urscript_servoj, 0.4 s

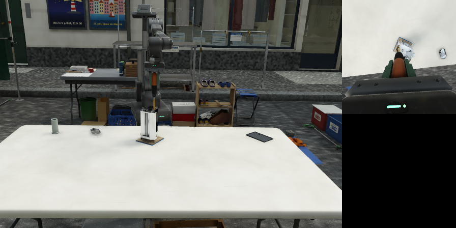R joints 1 24 71 0 85 15, 546 -76 1132, -1 0 -100, -27 -96 0, 30. Torso joints 445. Base. Camera 2268 -432 1518, -92 25 -31, 25 97 2
servoj([0.0192, 0.4273, 1.2321, -0.0061, 1.4850, 0.2579])
rq_move(186)
set_torso([0.445])
set_base([0.000, 0.000, 0.0000])

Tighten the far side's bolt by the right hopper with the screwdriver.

servoj([0.0267, 0.4349, 1.2268, 0.0049, 1.4896, 0.2494])
rq_move(254)
set_base([0.000, 0.000, 0.0001])
